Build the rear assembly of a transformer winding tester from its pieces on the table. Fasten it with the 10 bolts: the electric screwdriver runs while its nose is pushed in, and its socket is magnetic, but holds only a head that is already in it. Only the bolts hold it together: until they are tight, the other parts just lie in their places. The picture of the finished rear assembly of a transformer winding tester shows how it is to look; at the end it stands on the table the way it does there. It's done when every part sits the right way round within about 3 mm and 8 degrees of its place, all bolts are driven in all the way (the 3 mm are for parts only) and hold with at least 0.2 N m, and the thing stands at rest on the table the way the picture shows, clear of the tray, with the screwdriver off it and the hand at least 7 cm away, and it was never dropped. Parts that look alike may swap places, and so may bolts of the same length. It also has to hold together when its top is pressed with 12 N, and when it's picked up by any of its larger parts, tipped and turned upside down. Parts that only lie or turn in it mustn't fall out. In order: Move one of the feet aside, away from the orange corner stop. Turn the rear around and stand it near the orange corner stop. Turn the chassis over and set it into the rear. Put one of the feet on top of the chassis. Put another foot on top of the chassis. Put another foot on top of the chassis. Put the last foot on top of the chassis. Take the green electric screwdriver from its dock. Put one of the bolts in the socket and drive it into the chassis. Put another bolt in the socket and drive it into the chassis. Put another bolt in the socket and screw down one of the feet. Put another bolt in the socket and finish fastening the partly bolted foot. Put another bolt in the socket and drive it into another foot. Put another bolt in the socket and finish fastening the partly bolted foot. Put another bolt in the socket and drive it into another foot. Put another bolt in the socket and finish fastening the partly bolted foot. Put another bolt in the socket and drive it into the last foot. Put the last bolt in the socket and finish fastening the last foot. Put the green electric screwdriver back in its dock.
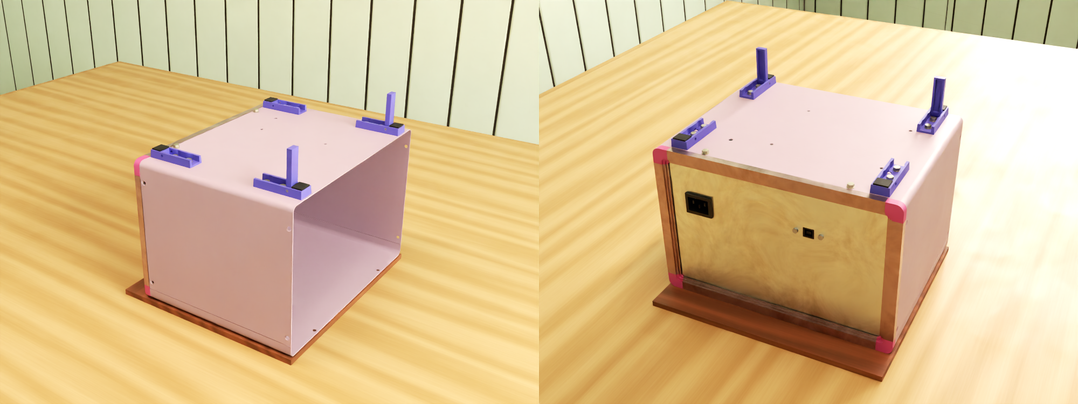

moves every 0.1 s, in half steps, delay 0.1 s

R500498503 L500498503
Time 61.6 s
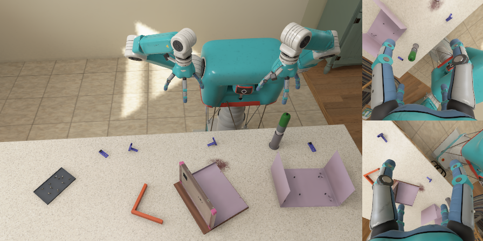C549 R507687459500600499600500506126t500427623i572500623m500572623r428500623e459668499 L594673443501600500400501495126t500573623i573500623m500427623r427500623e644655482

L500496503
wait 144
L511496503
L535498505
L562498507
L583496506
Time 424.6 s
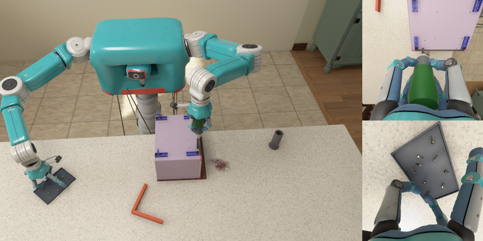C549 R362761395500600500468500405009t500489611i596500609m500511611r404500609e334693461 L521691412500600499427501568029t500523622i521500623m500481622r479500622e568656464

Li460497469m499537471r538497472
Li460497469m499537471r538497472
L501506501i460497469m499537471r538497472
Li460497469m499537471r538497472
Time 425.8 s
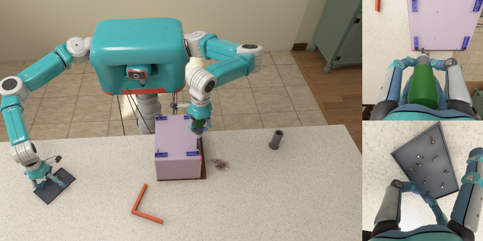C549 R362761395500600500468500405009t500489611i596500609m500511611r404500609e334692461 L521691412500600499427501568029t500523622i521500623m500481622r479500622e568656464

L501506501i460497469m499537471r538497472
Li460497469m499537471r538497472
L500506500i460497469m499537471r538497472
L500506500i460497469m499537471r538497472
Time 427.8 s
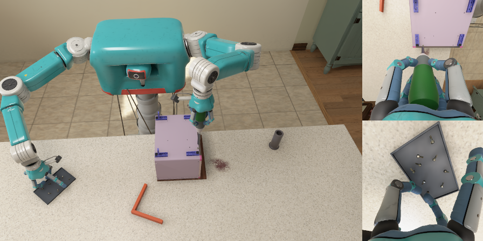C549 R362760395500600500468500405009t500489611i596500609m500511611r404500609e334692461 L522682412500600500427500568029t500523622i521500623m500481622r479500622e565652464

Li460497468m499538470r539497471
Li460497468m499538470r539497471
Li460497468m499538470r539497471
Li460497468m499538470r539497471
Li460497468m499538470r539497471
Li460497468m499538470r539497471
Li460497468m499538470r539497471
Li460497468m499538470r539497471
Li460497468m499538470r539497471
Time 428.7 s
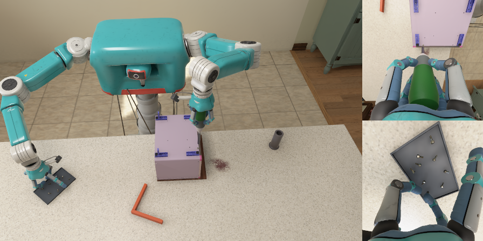C549 R362761395500600500468500405009t500489611i596500609m500511611r404500609e334692461 L522681412500600500427500568029t500523622i521500623m500481622r479500622e565652464

Li460497468m499538470r539497471
Li460497468m499538470r539497471
Li460497468m499538470r539497471
Li460497468m499538470r539497471
Li460497468m499538470r539497471
Li460497468m499538470r539497471
Li460497468m499538470r539497471
Li460497468m499538470r539496471
Li460497468m499538470r539496471
Li460497468m499538470r539496471
Li460497468m499538470r539496471
Li460497468m499538470r539496471
Li460497469m499538471r539496472
Li460497469m499538471r539496472
Li460497468m499538470r539496471
Li460497468m499538470r539496471
Li460497468m499538470r539496471
Li460497468m499538470r539496471
Li460497468m499538470r539496471
Li460497468m499538470r539496471
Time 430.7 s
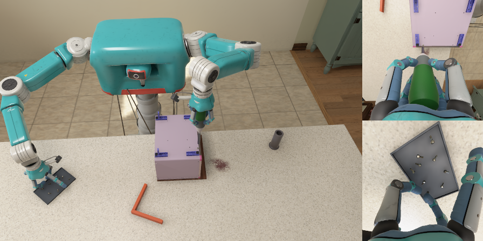C549 R362761395500600500468500405009t500489611i596500609m500511611r404500609e334692461 L522681412500600500427500568029t500523622i521500623m500481622r479500622e565652464

Li460497468m499538470r539496471
Li460497468m499538470r539496471
Li460497468m499538470r539496471
Li460497468m499538470r539496471
Li460497468m499538470r539496471
Li460497468m499538470r539496471
Li460497468m499538470r539496471
Li460497468m499538470r539496471
Li460497468m499538470r539496471
Li460497468m499538470r539496471
Li460497468m499538470r539496471
Li460497468m499538470r539496471
Li460496469m499538471r539496472
Li460496469m499538471r539496472
Li460496468m499538470r539496471
Li460496468m499538470r539496471
Li460496468m499538470r539496471
Li460496468m499538470r539496471
Li460496469m499538471r539496472
Li460496469m499538471r539496472
Li460496468m499538470r539496471
Li460496468m499538470r539496471
Li460496468m499538470r539496471
Li460496469m499538471r539496472
Li460496469m499538471r539496472
Li460496468m499538470r539496471
Li460496468m499538470r539496471
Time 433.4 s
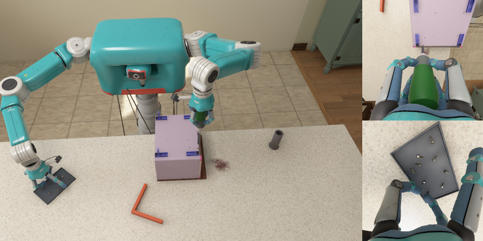C549 R362761395500600500468500405009t500489611i596500609m500511611r404500609e334692461 L522681412500600500427500568029t500523622i521500623m500481622r479500622e565652464

Li460496468m499538470r539496471
Li460496469m499538471r539496472
Li460496469m499538471r539496472
Li460496468m499538470r539496471
Li460496468m499538470r539496471
Li460496468m499538470r539496471
Li460496469m499538471r539496472
Li460496469m499538471r539496472
Lt500475485i460496468m499538470r539496471
Li460496468m499538470r539496471
R500502503500502500500 Li460496468m499538470r539496471
R501512504500506500500 Li460496468m499538470r539496471
R503520503500508500500 Li460496468m499538470r539496471
R503520503500508500500 Li460496468m499538470r539496471
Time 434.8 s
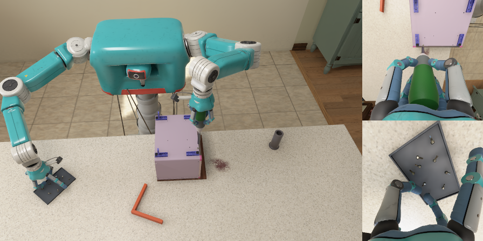C549 R362763396500600500465500406009t500489611i596500609m500511611r404500609e334693461 L522681412500600500427500568029t500523622i521500623m500481622r479500622e565652464

R501518501 Li460496468m499538470r539496471
R500514503500502500500 Li460496468m499538470r539496471
R500512503501502501500 Li460496468m499538470r539496471
R500508503 Li460496468m499538470r539496472
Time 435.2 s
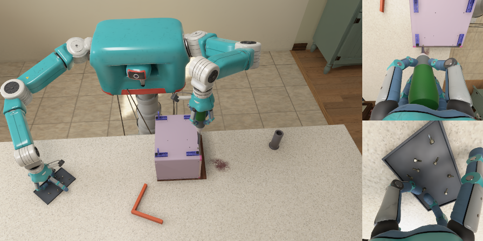C549 R362767396500600500462500407009t500489611i596500609m500511611r404500609e335696461 L522681412500600500427500568029t500523622i521500623m500481622r479500622e565652464

R500504503 Li460496468m499538470r539496472
Li460496468m499538470r539496471
Li460496468m499538470r539496471
Li460496468m499538470r539496471
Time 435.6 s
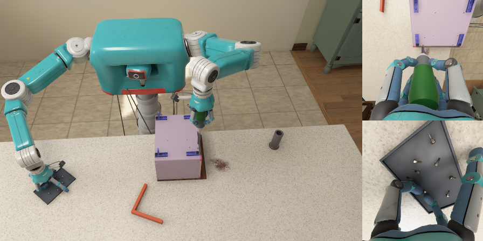C549 R362768396499600501462500408009t500489611i596500609m500511611r404500609e336696461 L522681412500600500427500568029t500523622i521500623m500481622r479500622e565652464

Li460496468m499538470r539496472
Li460496468m499538470r539496472
Li460496468m499538470r539496471
R500500503 Li460496468m499538470r539496471
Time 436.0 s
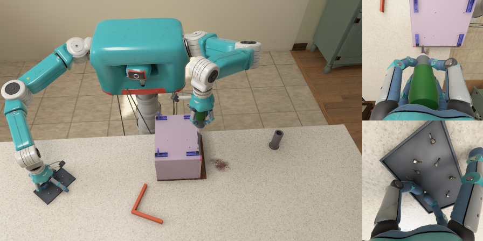C549 R362768396499600501462500408009t500489611i596500609m500511611r404500609e336696461 L522681412500600500427500568029t500523622i521500623m500481622r479500622e565652464

R500502503t500505500m500495500 Li460496468m499538470r539496471
R500504503 Li460496468m499538470r539496472
Li460496468m499538470r539496472
R499504501t500504501m500496501 Li460496468m499538470r539496472
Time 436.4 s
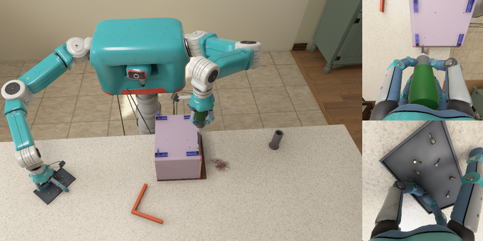C549 R362769396499600501462500408000t500494610i596500609m500507610r404500609e336697461 L522681412500600500427500568029t500523622i521500623m500481622r479500622e565652464

Rt500500501m500500501 Li460496468m499538470r539496471
R500506503t500502499i498500502m500497498r502500502 Li460496468m499538470r539496471
Rt500502497i496500503m500496496r504500503 Li460496468m499538471r539496472
R500504503t500502498i495500504m500496497r505500504 Li460496468m499538471r539496472
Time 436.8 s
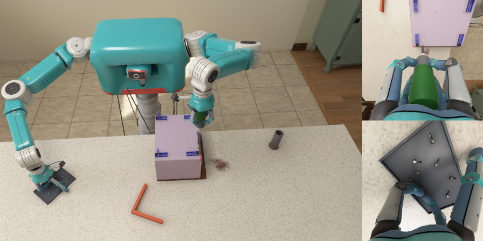C549 R362769396499600500462500408000t500495610i595500609m500506610r405500609e336697461 L522681412500600500427500568029t500523622i521500623m500481622r479500622e565652464

Ri495500504r505500504 Li460496468m499538470r539496472
Ri496500503r504500503 Li460496468m499538470r539496472
Ri495500504m500495497r505500504 Li460496468m499538470r539496471
Rt500503498i494500504m500494496r506500504 Li460496468m499538471r539496472
Rt500504498m500493496 Li460496468m499538471r539496472
